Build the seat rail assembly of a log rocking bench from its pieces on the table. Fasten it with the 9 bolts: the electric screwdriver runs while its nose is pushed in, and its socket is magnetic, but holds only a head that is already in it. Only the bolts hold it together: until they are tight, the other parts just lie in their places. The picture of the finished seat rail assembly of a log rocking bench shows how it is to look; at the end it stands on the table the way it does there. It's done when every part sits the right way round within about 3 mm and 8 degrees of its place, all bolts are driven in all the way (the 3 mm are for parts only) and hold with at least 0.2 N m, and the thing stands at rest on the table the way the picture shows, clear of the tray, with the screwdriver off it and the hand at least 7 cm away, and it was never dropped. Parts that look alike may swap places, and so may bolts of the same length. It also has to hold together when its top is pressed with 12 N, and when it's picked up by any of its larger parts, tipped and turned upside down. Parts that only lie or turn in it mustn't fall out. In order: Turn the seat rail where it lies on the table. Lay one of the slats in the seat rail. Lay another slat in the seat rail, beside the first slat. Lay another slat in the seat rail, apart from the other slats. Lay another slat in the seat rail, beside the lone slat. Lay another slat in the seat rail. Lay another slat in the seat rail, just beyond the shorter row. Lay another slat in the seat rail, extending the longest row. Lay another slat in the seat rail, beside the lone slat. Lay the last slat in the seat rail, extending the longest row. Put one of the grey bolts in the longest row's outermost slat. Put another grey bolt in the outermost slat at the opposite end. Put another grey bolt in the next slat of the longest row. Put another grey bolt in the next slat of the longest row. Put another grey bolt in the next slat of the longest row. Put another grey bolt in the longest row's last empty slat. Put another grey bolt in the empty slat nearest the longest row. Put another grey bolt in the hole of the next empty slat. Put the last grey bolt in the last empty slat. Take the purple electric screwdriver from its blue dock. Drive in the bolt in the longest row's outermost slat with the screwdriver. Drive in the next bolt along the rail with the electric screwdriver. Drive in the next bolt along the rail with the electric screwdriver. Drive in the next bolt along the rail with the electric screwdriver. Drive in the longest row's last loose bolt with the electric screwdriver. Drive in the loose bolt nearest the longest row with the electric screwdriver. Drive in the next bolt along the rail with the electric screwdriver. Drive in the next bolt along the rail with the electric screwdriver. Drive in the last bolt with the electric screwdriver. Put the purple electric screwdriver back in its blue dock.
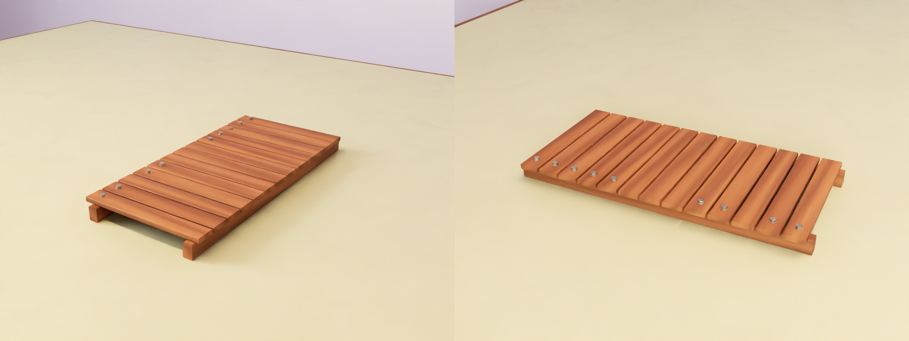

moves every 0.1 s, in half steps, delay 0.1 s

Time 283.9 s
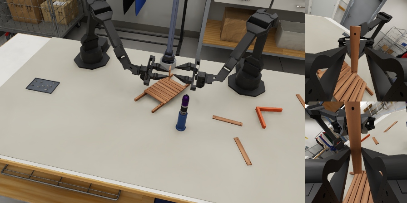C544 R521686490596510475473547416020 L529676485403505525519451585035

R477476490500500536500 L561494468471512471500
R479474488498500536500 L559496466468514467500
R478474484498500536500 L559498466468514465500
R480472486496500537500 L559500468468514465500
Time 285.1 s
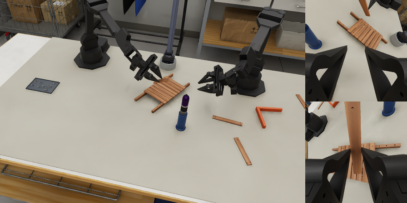C544 R511694488569570482447532422020 L558689471435570529516475596035

R485516491503496544500 L560530458474512462500
R485518490503496544500 L562532455474512462500
R487518489503496546500 L560532456472514463500
R487518487505496546500 L560534458474514462500
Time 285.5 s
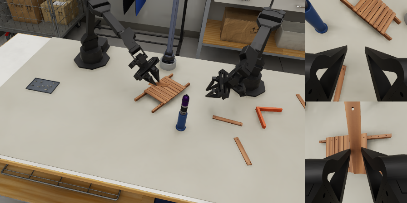C544 R508699487550585486441522422020 L569695465454586523519484597035

R485518488505496546500 L562538461474514462500
R485520488505496544500 L563540465474514462500
R485524490504498538500 L561542468474514462500
R489526489501498532500 L559548472476514462500
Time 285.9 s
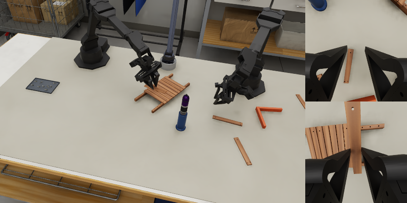C544 R505704486526596491438510423020 L579702460475596514524492597035

R493524491500500524500 L554552474478514464500
R497520492500500516500 L544552477481512470500
R500518498 L532548481486510477500
R502512500 L523542486488508485500
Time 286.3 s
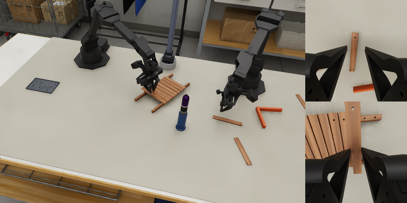C544 R503711485512599493437502423020 L588711456495600504529498596035

R504504500 L513532491493506491500
L506522495
hold
R504494500
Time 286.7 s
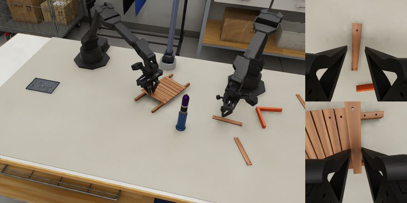C544 R503713485511599493437502423020 L590716454500600501532499595035

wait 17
L498498498
hold
hold
hold
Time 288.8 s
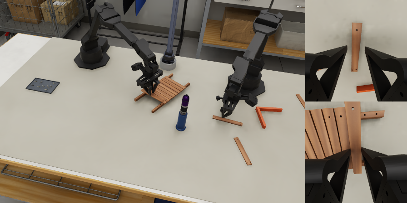C544 R502713485511599493437502423020 L590717454501600501532499595035

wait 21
L498498498
R506494499 L496502498
R506496499 L496508498
R506502499500500500500 L496516498
R506508499 L496524500
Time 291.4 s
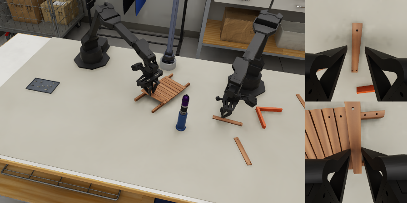C544 R503714485511599493437502423020 L590718454501600501532499595035

R506512501 L498528500
R508510501 L498528500
R508508499 L500522498
R506506499 L498516496498500500464
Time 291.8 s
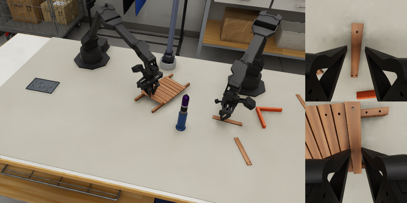C544 R503717485510599494436502423020 L590722454501600501532499595035

R504502500
R504498498 L500504498
hold
hold
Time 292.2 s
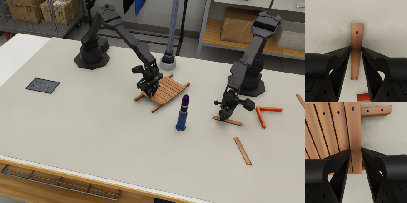C544 R503718485510599494437502423020 L590724454501600501532499595019

hold
hold
hold
hold
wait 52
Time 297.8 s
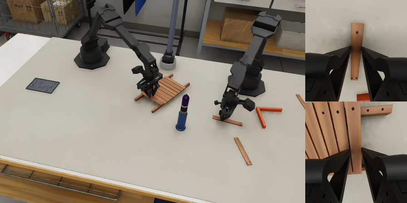C544 R503718485510599494437502423020 L590724454501600500532499595019

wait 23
R506486497
R506478497498500496500
R506474497498500496514
R506474497498500496505
hold
hold
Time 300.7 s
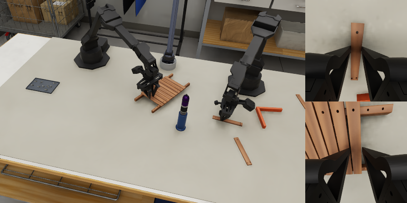C544 R502718486510599494437502423025 L590724454501600500532499595019

R509462493495500494509 L498492496498500502500
R513444491493500491500 L493476493496500502500
R515430488491500487500 L491460489494500505500
R513420491490500483500 L489444489495498507500
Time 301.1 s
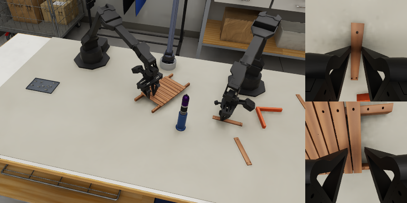C544 R503717486510599495437502423034 L590723454501600501532498595019

R513412493489500475500 L481428490495498513500
R512414495488500465500 L474420497500496518500
R510420497487500457500 L464418504507492525500
R510422499485500451500 L453418513511490531500
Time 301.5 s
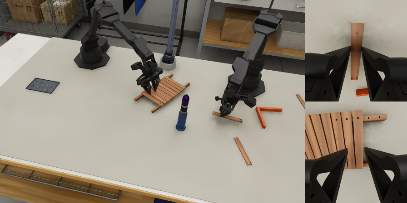C544 R504709486523597492438508422034 L587715455495600504531498595019

R512424501485502449500 L446420520514488537500
R512426503484502447500 L440422524514486541500
R513428505484504447500 L436422527517486545500
R511428505486504447500 L432424525517486545500
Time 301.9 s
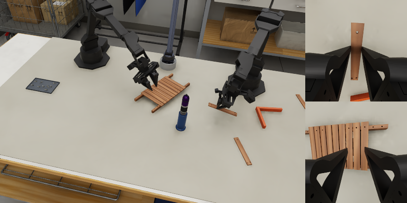C544 R506703487547587487443519420034 L579706460476596514525492597019

R508430503486504447500 L432424527517486545500
R504434504487506449500 L435428529519486544500
R502438502487506451500 L435430531519486544500
R502440502489508451500 L435432531521486544500
